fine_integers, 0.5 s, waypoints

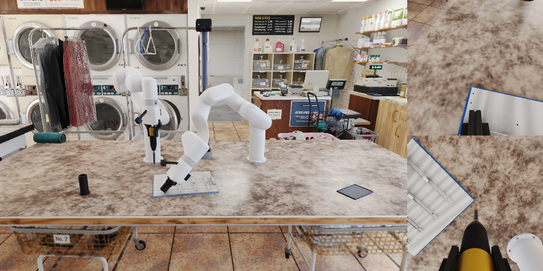R 295 -279 247, 0 2 -100, -57 -82 -1, 35. L 527 -187 41, 27 -66 -71, -93 -37 0, 0. Camera 1715 -6 627, -96 0 -27, 0 100 0
29453,-27861,24724,-29831,9369,57,3524,52743,-18654,4069,21238,-14378,8850,0

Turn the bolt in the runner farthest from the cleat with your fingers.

29456,-27869,24835,-29830,9373,61,0,52864,-18486,3670,17999,-17314,7457,0
